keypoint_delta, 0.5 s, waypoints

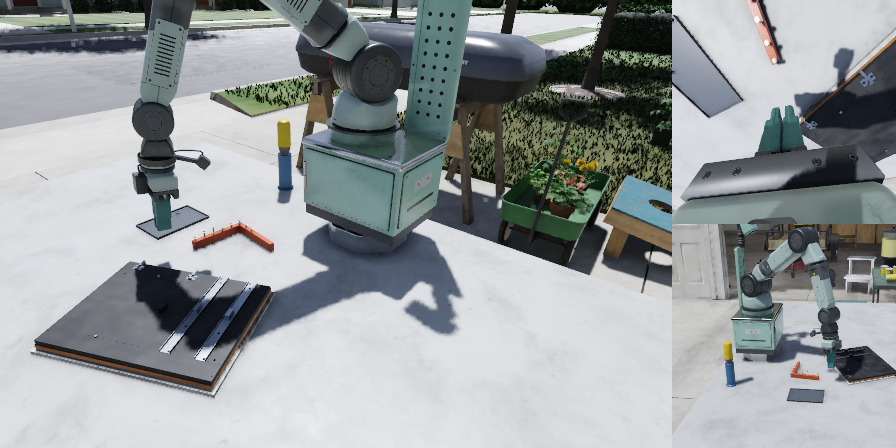R -352 440 783, -8 100 -1, 57 4 -82, 6. Camera 527, 1 48 88, 100 -3 0

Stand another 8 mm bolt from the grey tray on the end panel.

R532517489465484423474486448
